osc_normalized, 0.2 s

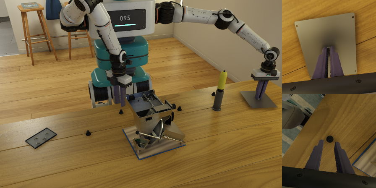R 236 -59 66, -1 0 -100, 86 52 -1, 30. L 348 711 27, 0 1 -100, -27 -96 -1, 6. Base. Camera 1229 -257 753, -81 25 -53, 30 96 0

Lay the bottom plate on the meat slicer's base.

[0.000, 0.000, 0.000, 0.000, 0.000, 0.000, 0.54, 0.000, -0.010, 0.182, -0.010, 0.003, -0.088, 1.00, 0.000, 0.000, 0.000]
